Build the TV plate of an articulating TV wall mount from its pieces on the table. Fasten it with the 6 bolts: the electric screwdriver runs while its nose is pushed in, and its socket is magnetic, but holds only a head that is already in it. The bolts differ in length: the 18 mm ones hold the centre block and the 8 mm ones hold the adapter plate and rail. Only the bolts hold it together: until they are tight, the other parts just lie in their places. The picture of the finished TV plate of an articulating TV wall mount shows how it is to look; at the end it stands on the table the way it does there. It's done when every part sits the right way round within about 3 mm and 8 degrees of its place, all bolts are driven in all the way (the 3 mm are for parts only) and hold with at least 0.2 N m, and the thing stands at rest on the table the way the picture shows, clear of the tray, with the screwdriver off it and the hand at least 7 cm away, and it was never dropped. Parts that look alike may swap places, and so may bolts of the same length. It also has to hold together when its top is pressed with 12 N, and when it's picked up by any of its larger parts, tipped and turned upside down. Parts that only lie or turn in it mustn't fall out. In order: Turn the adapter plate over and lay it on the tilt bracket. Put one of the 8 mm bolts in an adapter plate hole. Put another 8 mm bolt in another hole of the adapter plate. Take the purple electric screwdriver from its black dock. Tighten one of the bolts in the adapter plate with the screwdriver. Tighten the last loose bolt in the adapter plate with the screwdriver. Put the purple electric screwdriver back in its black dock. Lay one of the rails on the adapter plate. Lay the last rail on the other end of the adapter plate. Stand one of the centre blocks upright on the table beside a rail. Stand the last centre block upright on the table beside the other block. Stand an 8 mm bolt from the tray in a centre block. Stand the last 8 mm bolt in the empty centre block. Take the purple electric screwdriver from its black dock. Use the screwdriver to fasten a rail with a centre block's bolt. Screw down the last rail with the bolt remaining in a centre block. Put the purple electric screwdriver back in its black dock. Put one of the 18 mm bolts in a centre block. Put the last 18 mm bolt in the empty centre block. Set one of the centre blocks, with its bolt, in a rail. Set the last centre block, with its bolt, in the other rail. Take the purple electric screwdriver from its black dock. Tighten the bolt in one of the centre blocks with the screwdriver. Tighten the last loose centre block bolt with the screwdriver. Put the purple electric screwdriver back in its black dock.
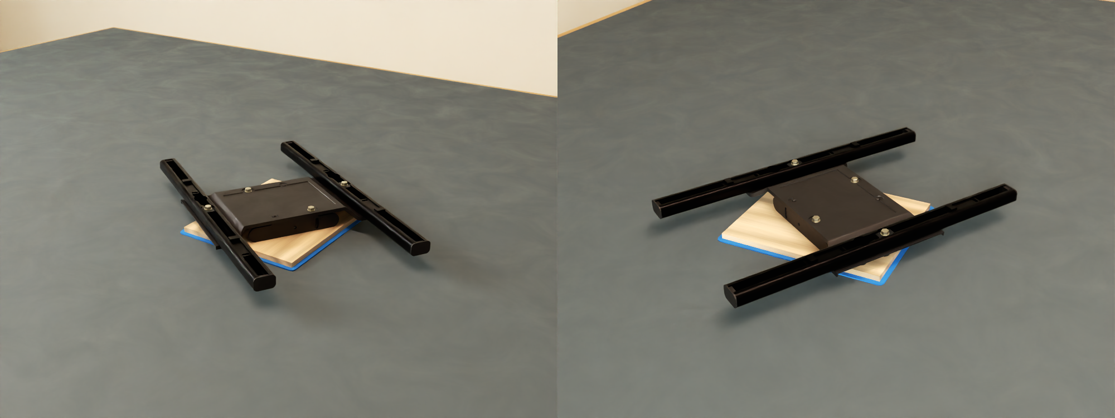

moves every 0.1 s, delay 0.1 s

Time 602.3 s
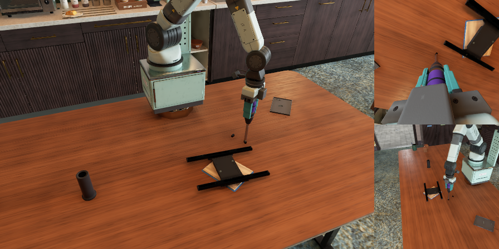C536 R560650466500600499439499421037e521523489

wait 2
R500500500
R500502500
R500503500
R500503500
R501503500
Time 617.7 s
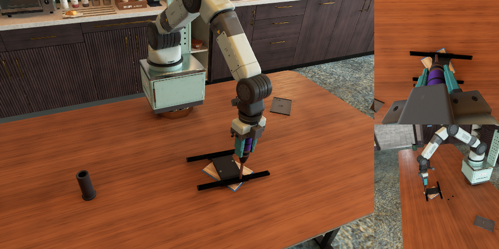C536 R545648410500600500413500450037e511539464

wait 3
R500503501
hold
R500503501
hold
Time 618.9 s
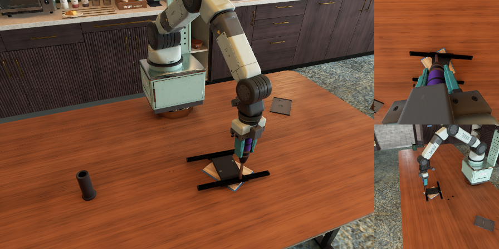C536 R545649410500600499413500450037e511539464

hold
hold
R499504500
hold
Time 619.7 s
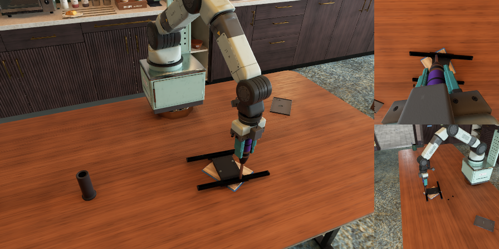C536 R545649410500600499413500450037e511539464

R499504501
hold
hold
R500503500
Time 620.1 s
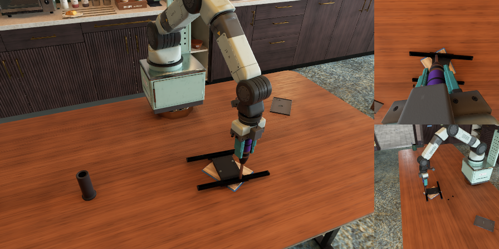C536 R545649410500600499413500450037e511539464

hold
hold
R500504501
hold
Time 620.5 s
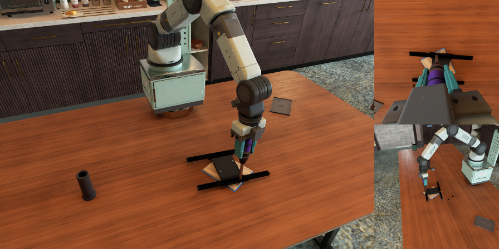C536 R545649410500600499413500450037e511540464

hold
hold
hold
R499504501
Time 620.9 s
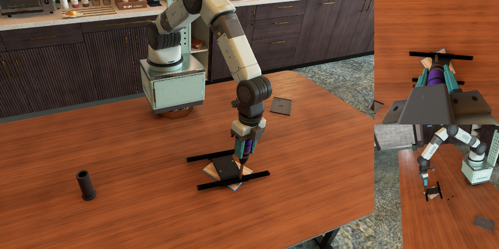C536 R545650410500600499413500450037e511540464

hold
hold
hold
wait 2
Re505503501
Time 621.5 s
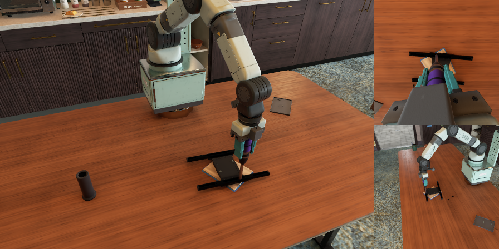C536 R545650410500600499413500450037e511540464

hold
hold
hold
hold
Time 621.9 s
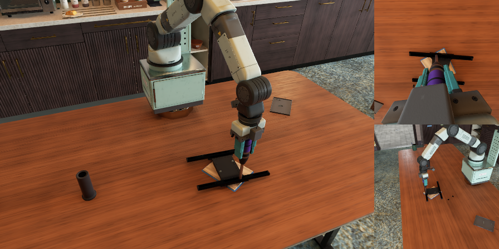C536 R545650410500600499413500450037e512540464

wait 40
R500501501
R499495501
R496487499500499500500
R488479495500497500500
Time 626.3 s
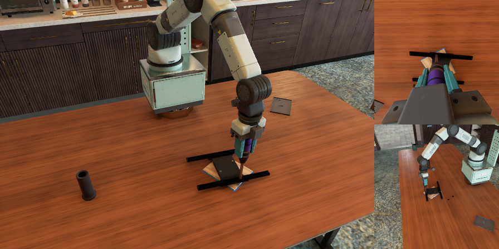C536 R545649410501600499413500450037e512539465

R478472489501494501500
R469468483500491501500
R463468480500489500500
R459470479500488500500
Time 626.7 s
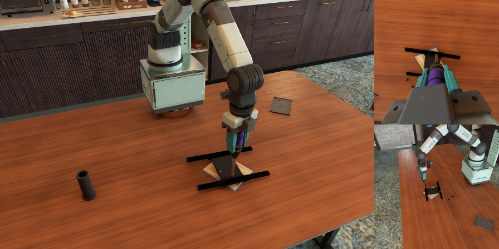C536 R535637405500600499419500442037e505534465

R457475480500487500500
R455478480500487500500
R453483482500487500500
R450487483500486500500
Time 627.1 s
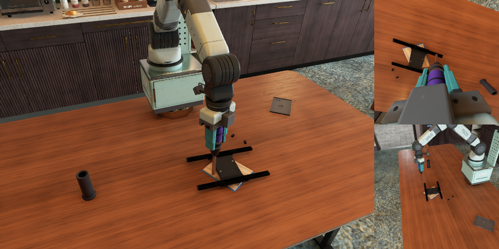C536 R517628397500600500431500428037e493530464

R449492486500486500500
R447495488500486500500
R447496489500486500500
R448496491500486500500
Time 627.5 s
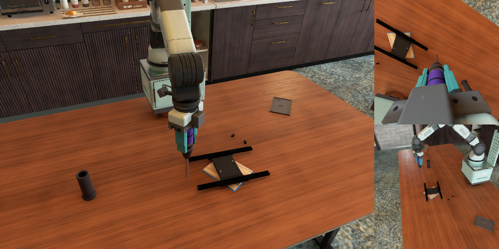C536 R496625391500600500447500415037e481530463

R448496493500487501500
R445496496500487501500
R444496498500486500500
R445497500500486500500
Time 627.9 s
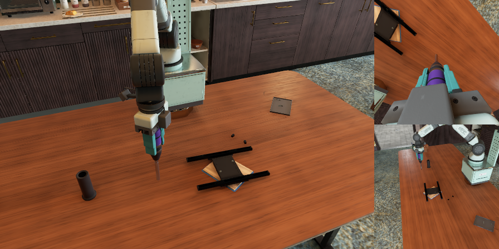C536 R474623388500600500464500407037e469531462

R445499501500486500500
R446500504500486500500
R447499506500486500500
R446498508500486501500
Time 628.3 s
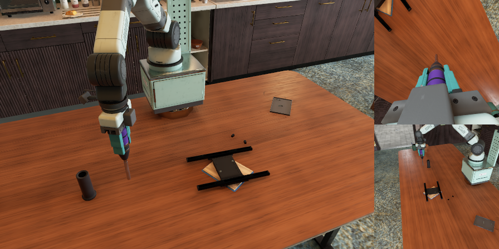C536 R451623389500600500484500401037e457532463

R445497510500486500500
R446496512500486500500
R448495514500487500500
R452498515500487500500
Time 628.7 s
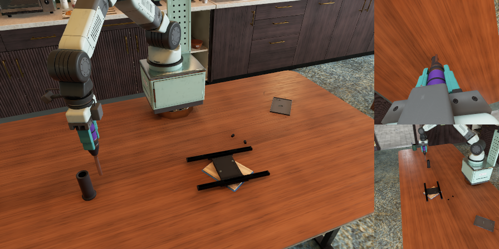C536 R429622394500600500504500400037e445533467

R460504513500489500500
R474517509501493501500
R488529504500497501500
R497536501500499500500
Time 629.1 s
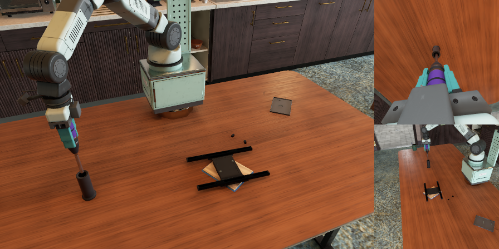C536 R415627398499600501517501401037e436535470

R499537499
R501536499
R502533499
R501526500
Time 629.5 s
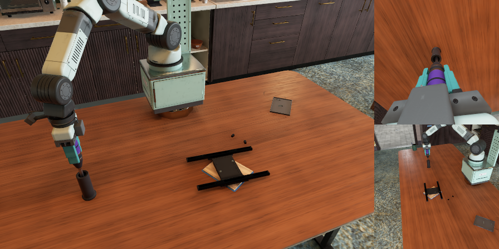C536 R414642398500600501517501401037e434541466

R501516500
R500507500
hold
hold
